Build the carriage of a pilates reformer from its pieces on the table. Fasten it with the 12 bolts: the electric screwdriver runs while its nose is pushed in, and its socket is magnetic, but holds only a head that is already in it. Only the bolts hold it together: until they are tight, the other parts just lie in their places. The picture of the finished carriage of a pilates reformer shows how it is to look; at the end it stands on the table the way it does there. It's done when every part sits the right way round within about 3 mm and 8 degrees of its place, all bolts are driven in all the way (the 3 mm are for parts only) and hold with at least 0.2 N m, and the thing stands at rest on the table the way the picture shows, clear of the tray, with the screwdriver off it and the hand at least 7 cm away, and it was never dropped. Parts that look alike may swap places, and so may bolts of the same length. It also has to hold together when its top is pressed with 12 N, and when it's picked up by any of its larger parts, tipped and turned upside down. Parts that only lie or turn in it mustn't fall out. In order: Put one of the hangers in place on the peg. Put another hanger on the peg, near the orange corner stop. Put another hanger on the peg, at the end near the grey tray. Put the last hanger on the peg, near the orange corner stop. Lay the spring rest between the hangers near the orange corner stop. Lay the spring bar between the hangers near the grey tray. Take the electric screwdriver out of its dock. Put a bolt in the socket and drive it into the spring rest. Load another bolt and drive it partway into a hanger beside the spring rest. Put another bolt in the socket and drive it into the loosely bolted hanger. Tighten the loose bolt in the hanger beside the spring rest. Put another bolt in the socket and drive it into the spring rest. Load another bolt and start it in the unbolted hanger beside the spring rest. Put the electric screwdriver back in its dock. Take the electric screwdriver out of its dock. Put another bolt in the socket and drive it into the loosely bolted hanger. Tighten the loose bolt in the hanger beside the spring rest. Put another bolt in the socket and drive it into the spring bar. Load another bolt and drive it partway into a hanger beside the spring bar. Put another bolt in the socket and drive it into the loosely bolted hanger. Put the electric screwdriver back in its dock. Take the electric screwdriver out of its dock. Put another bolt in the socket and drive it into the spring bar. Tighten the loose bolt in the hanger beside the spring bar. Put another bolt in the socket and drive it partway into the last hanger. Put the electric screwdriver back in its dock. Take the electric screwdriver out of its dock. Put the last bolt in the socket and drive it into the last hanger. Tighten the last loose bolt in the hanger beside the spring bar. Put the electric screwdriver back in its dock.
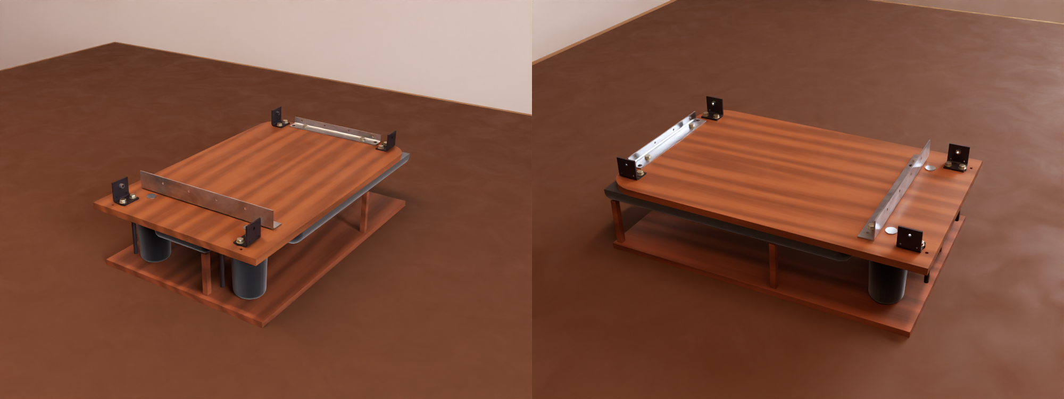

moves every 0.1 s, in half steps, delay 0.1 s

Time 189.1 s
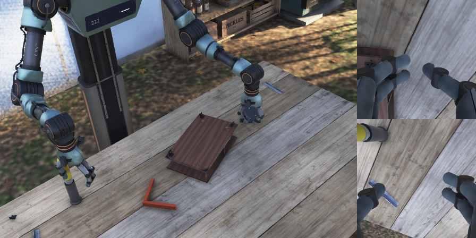C539 R385756490499600500592501461072t500451646i512539647m488539647e337705553 L553787592500600501589500454016t500517645i512484647m488484646e497706644

R395528513501548498500t500509500i500495500m500495500
R397530514501548498500t500509500i500497500m500497500
R396528511500548500500i500499500m500499500
R394528510500548500500t500507499i500492499m500492499
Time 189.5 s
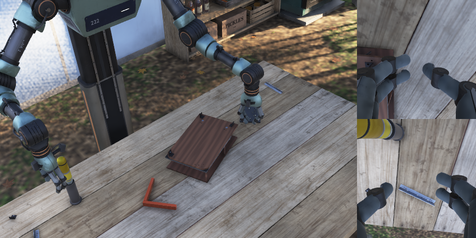C539 R362763492500600501572501430056t500461646i512534647m488534647e315691555 L553786592500600501589500454016t500517645i512484647m488484646e497705644

R396528511500546500500t500516497i500486497m500486497
R393532512500548500500t500519495i500484496m500484496
R395532513500548500500t500498501i500506501m500506501
R397532514500548500500
